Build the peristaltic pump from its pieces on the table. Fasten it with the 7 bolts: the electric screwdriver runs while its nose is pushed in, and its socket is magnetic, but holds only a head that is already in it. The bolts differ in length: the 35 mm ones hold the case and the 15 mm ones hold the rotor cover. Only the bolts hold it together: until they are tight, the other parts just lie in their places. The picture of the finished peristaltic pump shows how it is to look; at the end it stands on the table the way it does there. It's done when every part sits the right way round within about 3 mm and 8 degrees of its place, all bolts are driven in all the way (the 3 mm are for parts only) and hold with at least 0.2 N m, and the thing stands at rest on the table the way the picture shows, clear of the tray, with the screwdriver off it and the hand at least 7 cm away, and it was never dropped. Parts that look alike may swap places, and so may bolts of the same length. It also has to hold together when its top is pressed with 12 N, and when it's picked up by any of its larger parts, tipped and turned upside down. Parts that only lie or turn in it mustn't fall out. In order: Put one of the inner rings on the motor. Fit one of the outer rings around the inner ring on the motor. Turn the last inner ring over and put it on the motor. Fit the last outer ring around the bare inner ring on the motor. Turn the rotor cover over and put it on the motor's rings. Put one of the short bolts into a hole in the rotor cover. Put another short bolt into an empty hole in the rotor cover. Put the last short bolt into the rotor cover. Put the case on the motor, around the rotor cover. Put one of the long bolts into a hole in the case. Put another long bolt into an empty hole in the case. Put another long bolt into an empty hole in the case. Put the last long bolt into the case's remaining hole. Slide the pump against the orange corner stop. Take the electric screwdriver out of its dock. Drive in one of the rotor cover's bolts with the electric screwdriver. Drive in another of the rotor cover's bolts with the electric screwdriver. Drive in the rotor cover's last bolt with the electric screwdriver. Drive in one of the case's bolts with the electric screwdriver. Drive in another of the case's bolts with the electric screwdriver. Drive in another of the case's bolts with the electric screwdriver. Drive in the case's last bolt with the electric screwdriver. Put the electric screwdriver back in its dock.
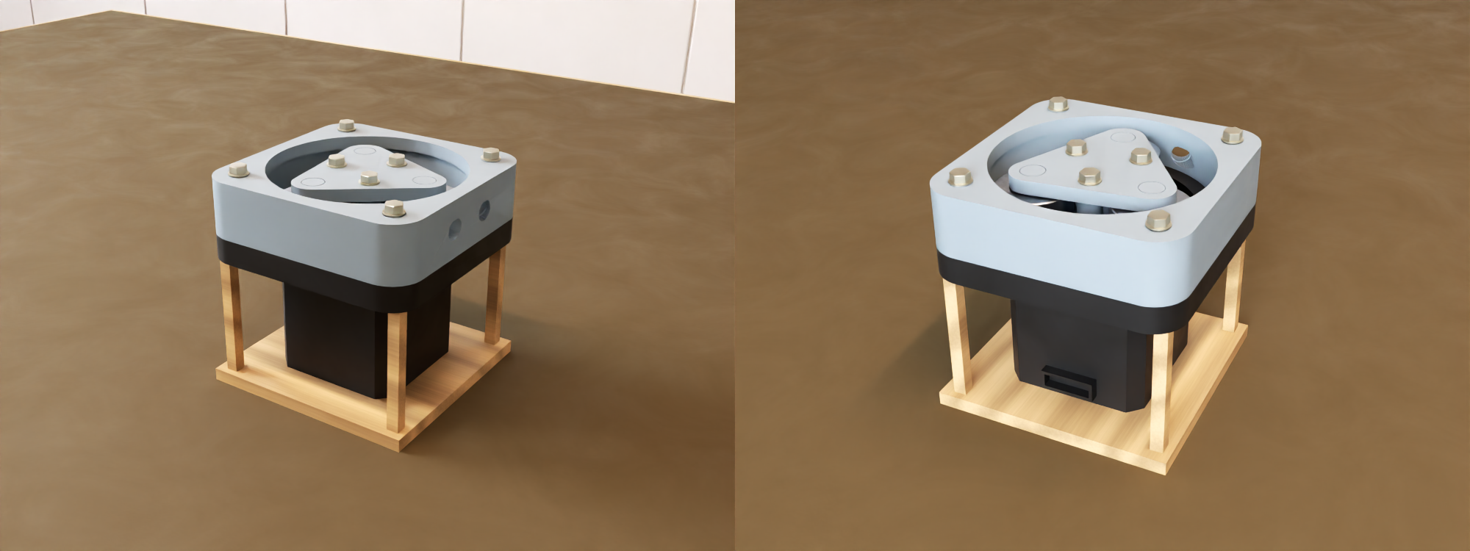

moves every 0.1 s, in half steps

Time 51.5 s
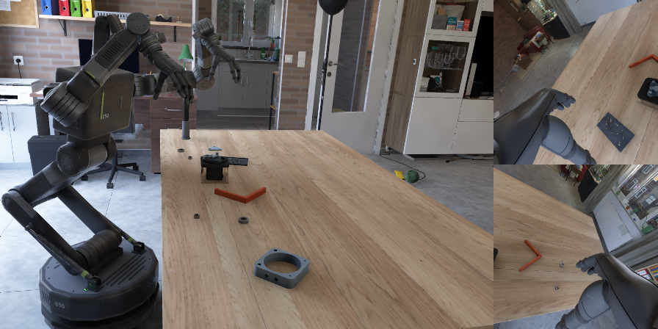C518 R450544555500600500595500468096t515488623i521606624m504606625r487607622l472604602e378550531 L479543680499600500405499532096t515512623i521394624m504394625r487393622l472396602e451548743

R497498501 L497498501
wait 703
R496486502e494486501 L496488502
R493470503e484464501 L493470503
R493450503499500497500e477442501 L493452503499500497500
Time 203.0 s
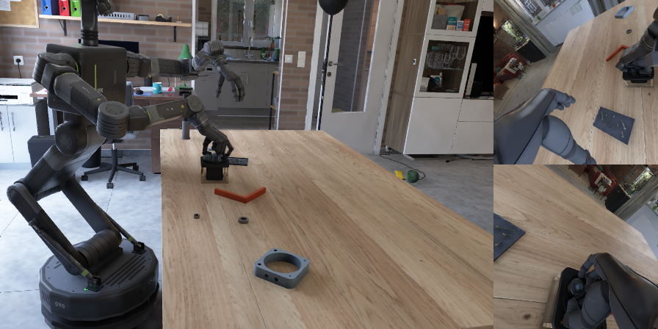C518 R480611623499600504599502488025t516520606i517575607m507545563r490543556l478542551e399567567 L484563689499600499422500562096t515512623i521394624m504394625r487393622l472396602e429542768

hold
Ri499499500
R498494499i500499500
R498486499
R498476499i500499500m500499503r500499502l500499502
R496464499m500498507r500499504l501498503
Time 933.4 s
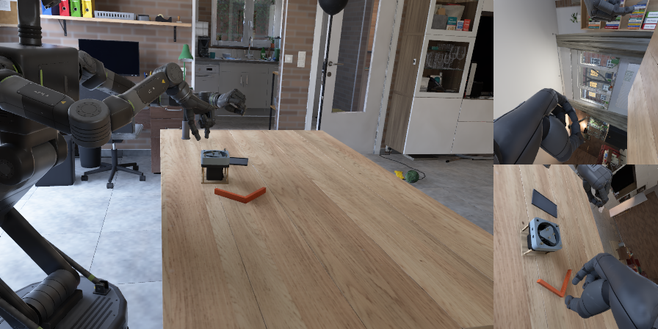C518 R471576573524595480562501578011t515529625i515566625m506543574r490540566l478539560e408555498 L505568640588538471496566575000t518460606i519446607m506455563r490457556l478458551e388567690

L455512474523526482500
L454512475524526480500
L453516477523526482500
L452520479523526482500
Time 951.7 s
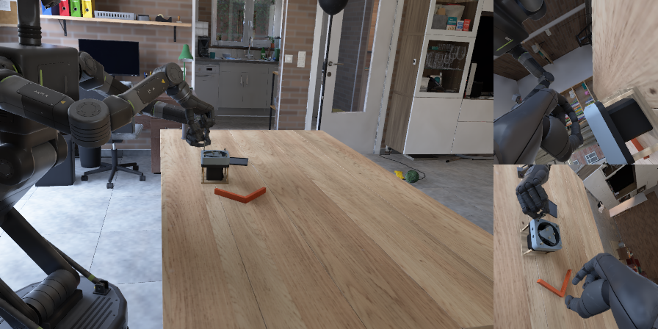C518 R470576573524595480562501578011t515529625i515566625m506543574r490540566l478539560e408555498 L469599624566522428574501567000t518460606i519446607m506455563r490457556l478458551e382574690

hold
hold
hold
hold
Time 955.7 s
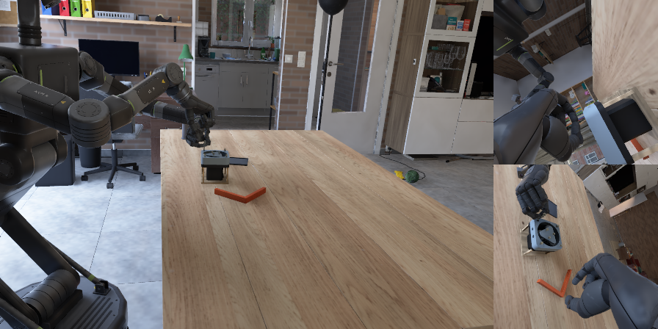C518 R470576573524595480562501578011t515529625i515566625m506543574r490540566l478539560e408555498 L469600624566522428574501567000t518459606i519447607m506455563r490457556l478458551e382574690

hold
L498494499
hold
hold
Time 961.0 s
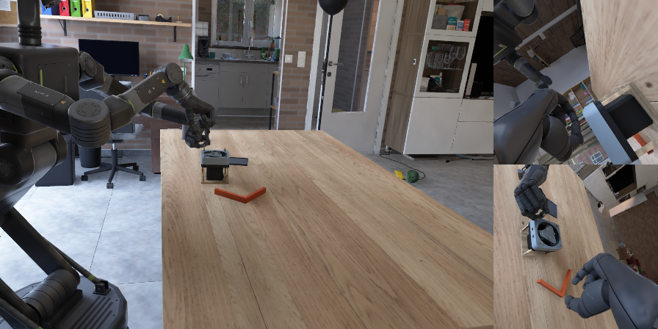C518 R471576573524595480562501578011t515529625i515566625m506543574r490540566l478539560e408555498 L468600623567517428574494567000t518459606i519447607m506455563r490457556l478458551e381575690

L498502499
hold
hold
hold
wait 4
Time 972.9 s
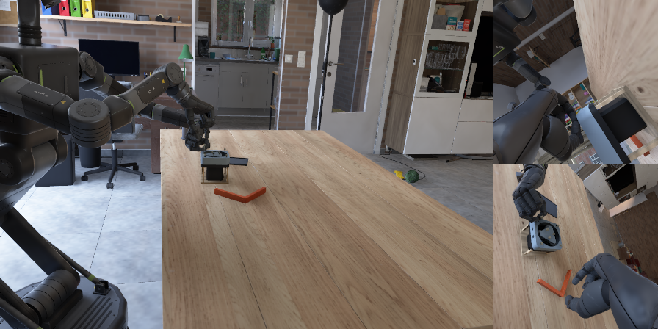C518 R471576573524595480562501578011t515529625i515566625m506543574r490540566l478539560e408555498 L468603623567517428574494567000t518459606i519447608m506455563r490457556l478458551e381576689

Lt501497498
hold
hold
hold
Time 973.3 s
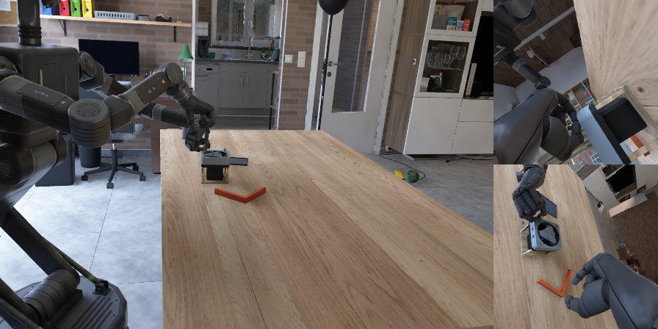C518 R471576573524595480562501578011t515529625i515566625m506543574r490540566l478539560e408555498 L468603623567517428574494567000t519459606i520447607m506455563r490457556l478458551e381576689

hold
hold
hold
L498498499
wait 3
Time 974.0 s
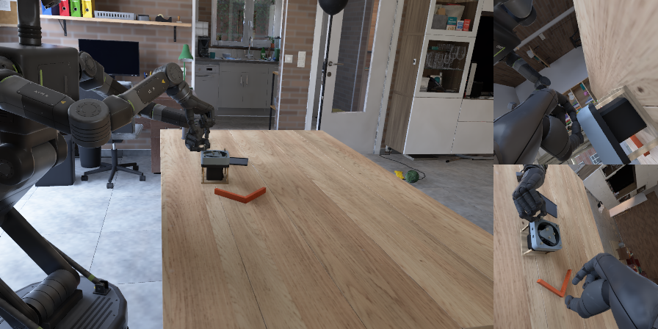C518 R470576573524595480562501578011t515529625i515566625m506543574r490540566l478539560e408555498 L468603623567517428574494567000t519459606i520447607m506455563r490457556l478458551e381576689

hold
hold
hold
hold
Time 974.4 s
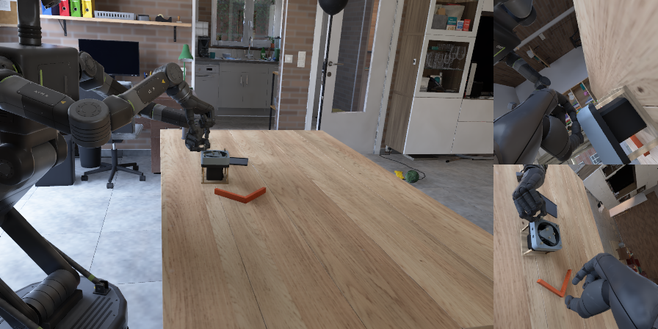C518 R470576573524595480562501578011t515529625i515566625m506543574r490540566l478539560e408555498 L468603623567517428574494567000t519459606i520447607m506455563r490457556l478458551e381576689

hold
hold
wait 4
Lt500498499i500503498
Lt500499500i500501500
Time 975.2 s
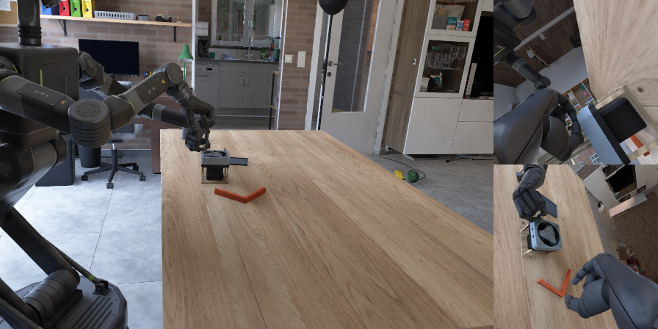C518 R470576573524595480562501578011t515529625i515566625m506543574r490540566l478539560e408555498 L468603623567517428574494567000t519459606i520447607m506455563r490457556l478458551e381576689

Lt500501500i500499500
Lt500502500i500498500
Lt500503500i500497500
Lt500503500i500497500
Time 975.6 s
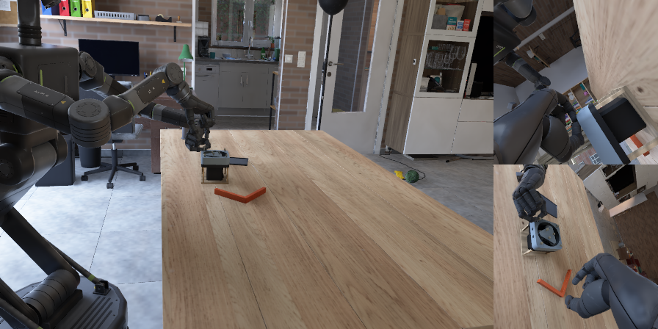C518 R471576573524595480562501578011t515529625i515566625m506543574r490540566l478539560e408555498 L468603623567517428574494567000t519462606i520445607m506455563r490457556l478458551e381576689

Lt500506500i500493500m500501503r500501502l500501502
Lt500506500i499494500m500501506r500501505l500502505
Lt499504500i498495500m500500506r500501505l501503505
Lt499502500i498497501m500500506r500501506l500501505
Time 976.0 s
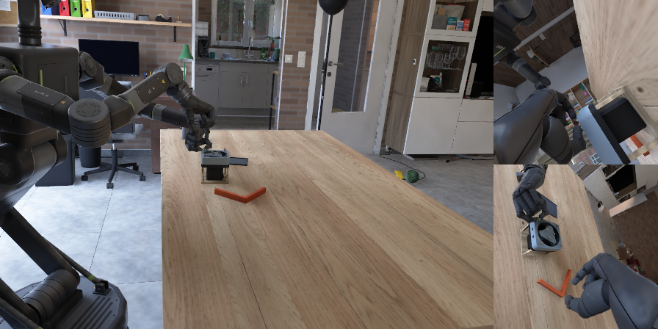C518 R470576573524595480562501578011t515529625i515566625m506543574r490540566l478539560e408555498 L468603623567517428574494567005t518467606i518438607m506456569r490458561l479461556e381576689

Lm500500506r500501505l500500504
Li500500501m500500502r500501504l500500503
Li500501500m500500502
Lm500500502
L497496501m500500502
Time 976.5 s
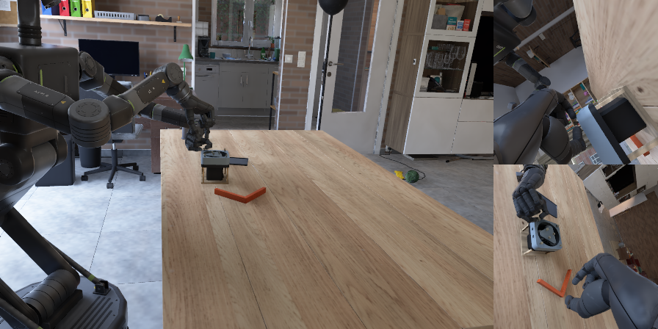C518 R471576573524595480562501578011t515529625i515566625m506543574r490540566l478539560e408555498 L468603623567517428574494567006t518468606i518437608m506457574r490460566l479461559e381576689

L496494502
L495490504
L492486504
L491480506
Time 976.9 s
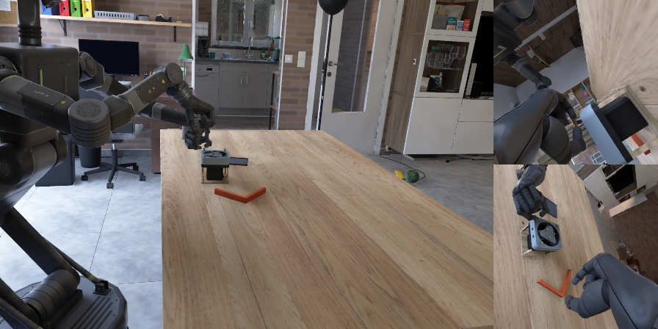C518 R471576573524595480562501578011t515529625i515566625m506543574r490540566l478539560e408555498 L468601624567517428574494567006t518468606i518437608m506457574r490460566l479461559e380575690

L488470506
L488460506
L489450505
L492444504
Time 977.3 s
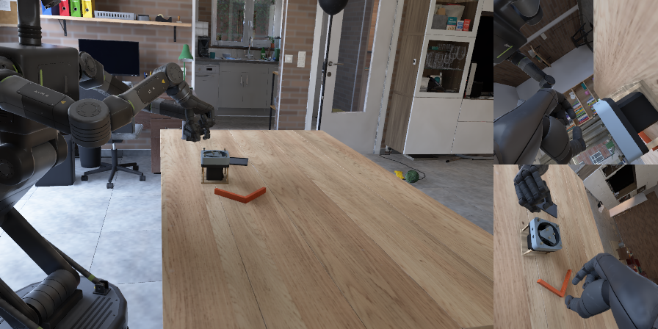C518 R470576573524595480562501578011t515529625i515566625m506543574r490540566l478539560e408555498 L466593626567517428574494567006t518468606i518437608m506457574r490460566l479461559e378571693

L493446503
L494452501
L496464499
L498474499
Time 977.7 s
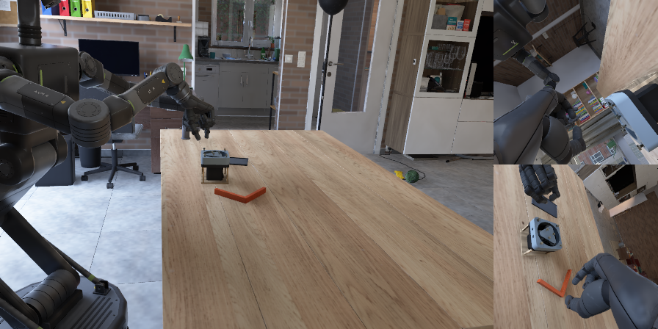C518 R470576573524595480562501578011t515529625i515566625m506543574r490540566l478539560e408555498 L465584626567517428574494567006t518468606i518437608m506457574r490460566l479461559e378566696

hold
hold
hold
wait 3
Lt500503504i500497505m500500503
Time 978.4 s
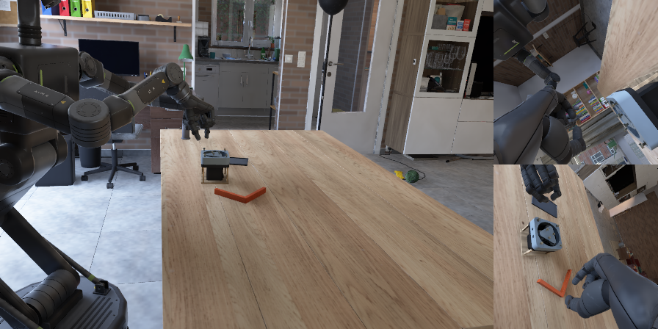C518 R470576573524595480562501578011t515529625i515566625m506543574r490540566l478539560e408555498 L465584626567517428574494567006t518468606i518437608m506457574r490460566l479461559e378566696

Lt500513513i499485514m499498518
Lt500526518i500470517m498478541
Lt500536513i503465510m500453546
Lt499531504i504476502m499441530
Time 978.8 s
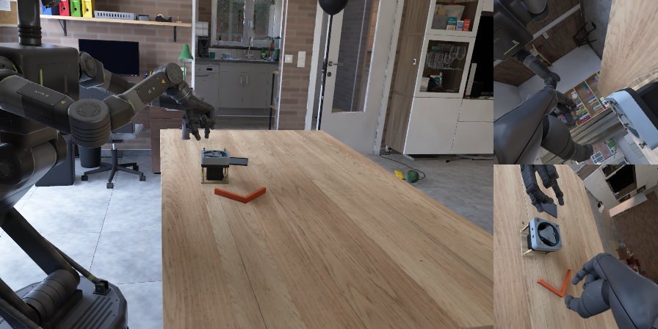C518 R471576573524595480562501578011t515529625i515566625m506543574r490540566l478539560e408555498 L465584626567517428574494567073t518501625i519401626m505425623r490460566l479461559e378566696

Lt498518498i506488498m502463509
Lt498507498m501480500
Lm501493499
hold
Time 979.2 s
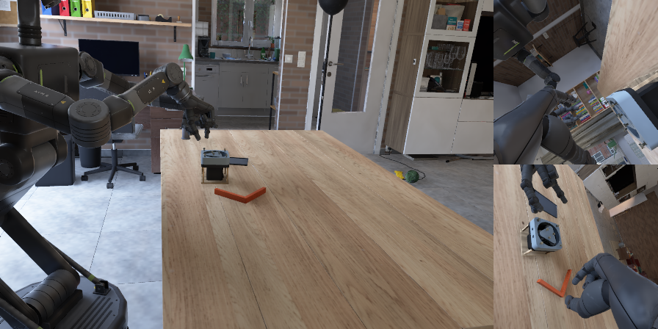C518 R471576573524595480562501578011t515529625i515566625m506543574r490540566l478539560e408555498 L465584626567517428574494567096t515512623i524395624m506395626r490460566l479461559e378566696

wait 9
Lt500494501i500501500m500502500
R497496491500502500500 L502494497499498502500t500490501i500506501m500507500
R492494480502504501500 L511488495498494503500i500512501m500512500
R487492462503508502500 L524482490494490505500t500493500i500507500m500511500
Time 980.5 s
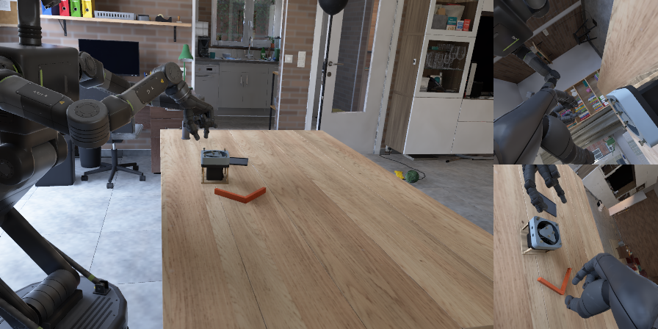C518 R470576570523595480564500577011t515529625i515566625m506543574r490540566l478539560e407555496 L467582626569517430572496569084t515503624i523404626m506403625r490460566l479461559e378566696

R484492445505512503500 L536474486492486509500t500495500i500504500m500505500
R481488426508516503500e482502441 L551468482486480513500t500495501
R477484411509520504500 L561462482483476515500t499499500i500503500m500501500
R473482401508522506500 L565460480480472518500
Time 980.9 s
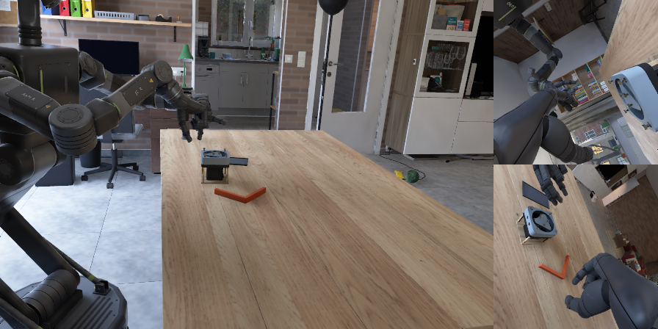C518 R465574555519597483573498568011t515529625i515566625m506543574r490540566l478539560e403556484 L479576623577518438561510579077t515498624i523407625m506407625r490460566l479461559e383568693

R470480399508524506500 L565458480479472520500
R470478396508524506500 L561460482479472520500
R471480395508522506500 L557464484477474518500
R469482393510522507500 L552464488476474520500
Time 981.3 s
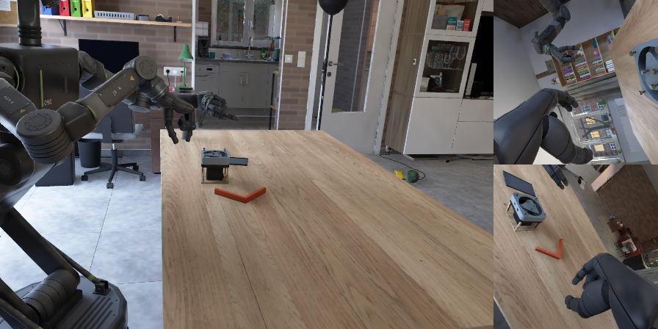C518 R459570533513598487583496555011t515529625i515566625m506543574r490540566l478539560e394557469 L493569620584522451542531585077t515499624i523408625m506407625r490460566l479461559e390570688

R466486394509524508500 L548466490476474520500
R466486394507524507500 L545468492476474520500
R470482396508524506500e438486438 L540472491475476522500
R472480396508524506500 L536474493475476522500
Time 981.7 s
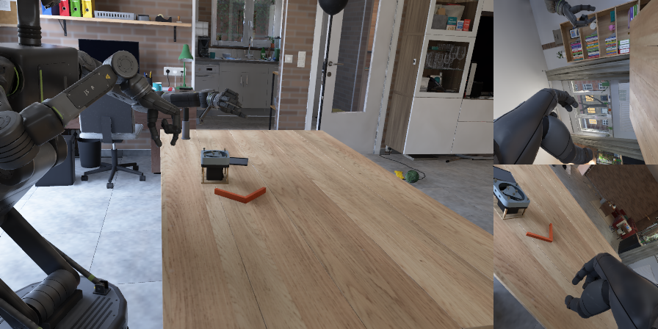C518 R452567512507599492592497540011t515529625i515566625m506543574r490540566l478539560e381556455 L502564618588529462520551584077t515499624i523408625m506407625r490460566l479461559e394569685

R471478395508522506500 L534476497476476520500
R471480397508522506500 L530482499476478520500
R475480400508522506500 L529482501474478521500
R478482412508520506500 L526486501472478522500
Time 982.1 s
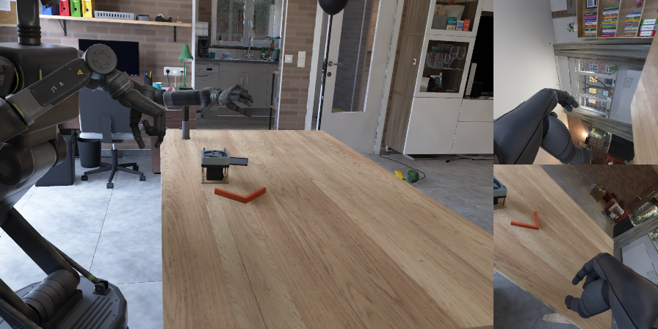C518 R446563491502600497597498525011t515529625i515566625m506543574r490540566l478539560e367553445 L509561618588537470498566575077t515499624i523408625m506407625r490460566l479461559e397567684

R479486429507516505500 L522488503474480521500
R484490450505510503500 L519488504474480521500
R488494468502508501500 L518492505474480521500
R493496483 L514496505474480523500
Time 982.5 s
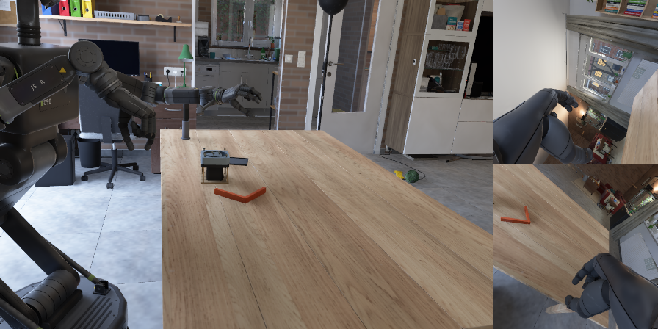C518 R443562482500600500598500518011t515529625i515566625m506543574r490540566l478539560e359551441 L513560619586545474479576561077t515499624i523408625m506407625r490460566l479461559e400563684

L511498505474480523500
L508498506474480521500
L505504506474478521500
L501506506474480523500
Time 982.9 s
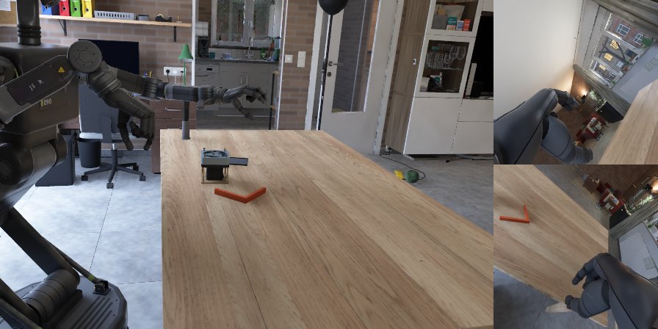C518 R443562481500600500599500517011t515529625i515566625m506543574r490540566l478539560e359551441 L515562621580555477455581539077t515499624i523408625m506407625r490460566l479461559e401557685

L495508507474480523500
L493510507474480521500
L491514506474480521500
L488514506475480522500
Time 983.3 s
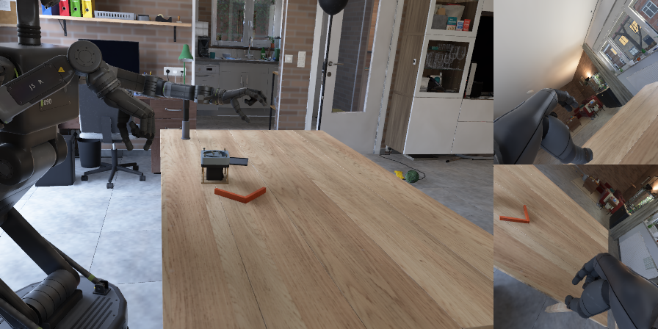C518 R443562481500600500599500517011t515529625i515566625m506543574r490540566l478539560e359550441 L514565622574564477438577516077t515499624i523408625m506407625r490460566l479461559e402555686

L484516506475478522500
L481518506474478523500
L478520507475478522500e498496503
L473522508477478523500
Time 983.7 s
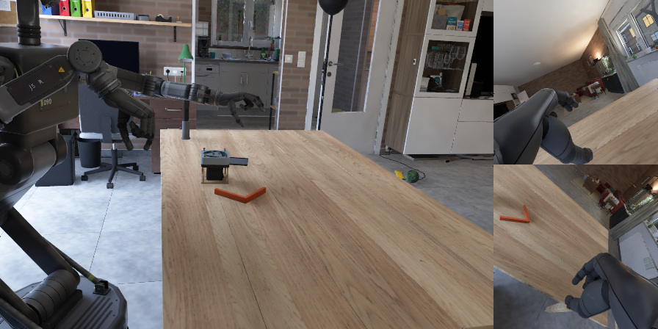C518 R443562481500600500599500517011t515529625i515566625m506543574r490540566l478539560e359550441 L510570623566571476425566492077t515499624i523408625m506407625r490460566l479461559e401555686

L468522507477478523500
L464524507477478523500
L461526507477476523500
L455530505480476522500
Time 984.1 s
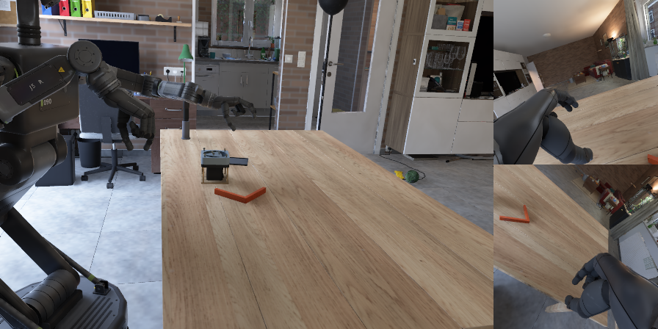C518 R443562481500600500599500517011t515529625i515566625m506543574r490540566l478539560e359550441 L502576625557578474419550469077t515499624i523408625m506407625r490460566l479461559e400555687

L449532506480476522500
L444530507480474522500
L441528508480474522500
L435532509481474524500
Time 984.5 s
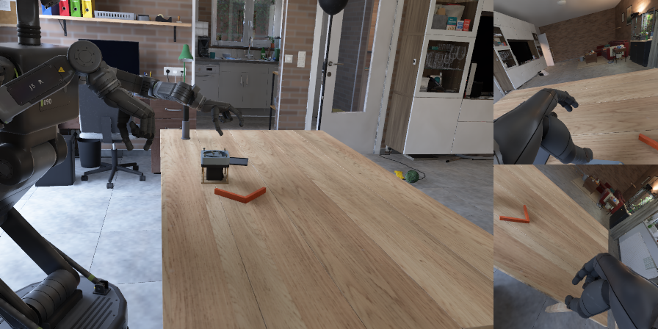C518 R443562481500600500599500517011t515529625i515566625m506543574r490540566l478539560e359550441 L490583626549583472420530449077t515499624i523408625m506407625r490460566l479461559e398557689

L430534510483472525500e489498509
L424536511486472524500
L420536513487472523500
L422536511488474521500
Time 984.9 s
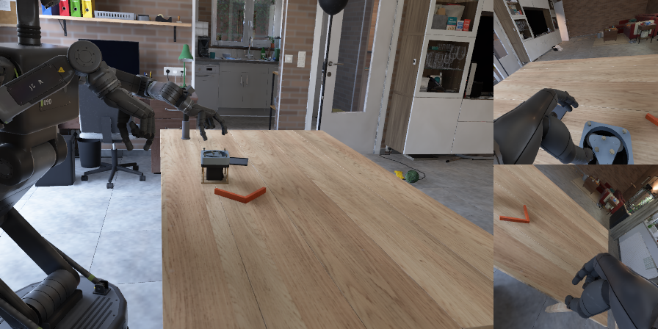C518 R443562481500600500599500517011t515529625i515566625m506543574r490540566l478539560e359551441 L474591629541587472429511431077t515499624i523408625m506407625r490460566l479461559e394557691

L425538506491476520500
L443542502493480517500
L465544498495484514500
L488544492496490509500e510516490
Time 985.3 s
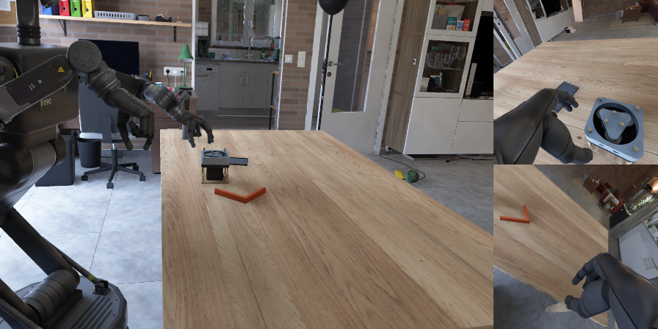C518 R443562481501600500599500517011t515529625i515566625m506543574r490540566l478539560e359551441 L463600629535590473438500421077t515499624i523408625m506407625r490460566l479461559e392560691

L502546487
L509540487
L511534491
L510522492500500500500
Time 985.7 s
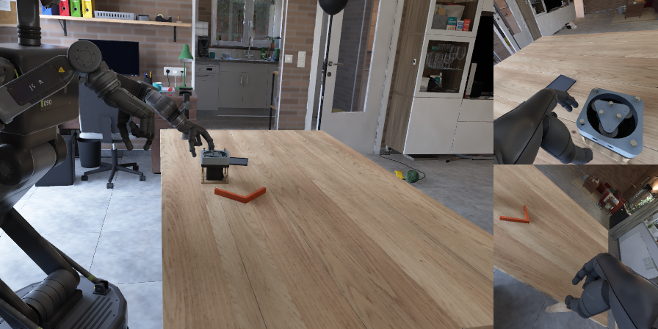C518 R443562481500600500599500517011t515529625i515566625m506543574r490540566l478539560e359551441 L465608627534590473439499421077t515499624i523408625m506407625r490460566l479461559e394564688

L506514495
L502508497
hold
hold
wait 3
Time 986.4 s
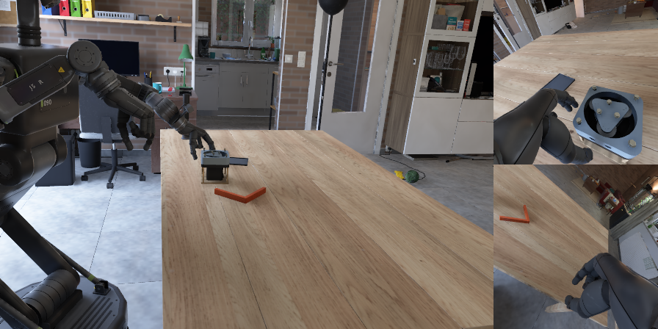C518 R443562481500600500599500517011t515529625i515566625m506543574r490540566l478539560e359551441 L466610626534590473439499421077t515499624i523408625m506407625r490460566l479461559e395565687

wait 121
L500498500
L501500498
L504502498
L505504496
L508504496
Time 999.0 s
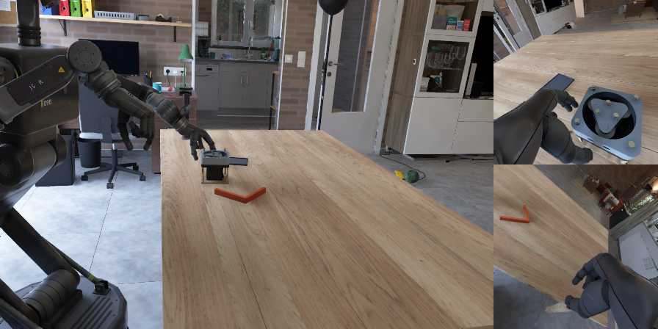C518 R443562481500600500599500517011t515529625i515566625m506543574r490540566l478539560e359551441 L467611626534590473439499421077t515499624i523408625m506407625r490460566l479461559e395566687

L509506494
L510504492500498500500
L508504491
L509500494500502500500
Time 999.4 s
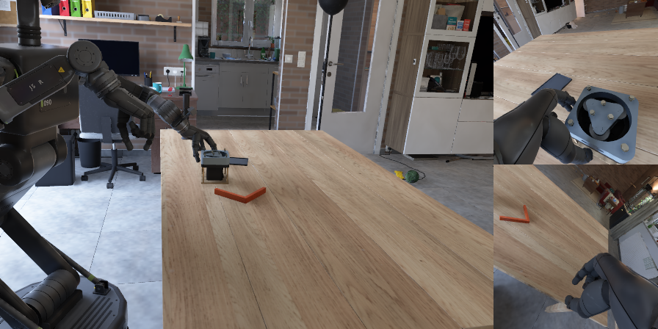C518 R443562481500600500599500517011t515529625i515566625m506543574r490540566l478539560e359551441 L469612624534590473440499420077t515499624i523408625m506407625r490460566l479461559e397567684

L512500496500504500500
L516498501500508500500
L519496504500510500500t502499501
L523498506500514500500
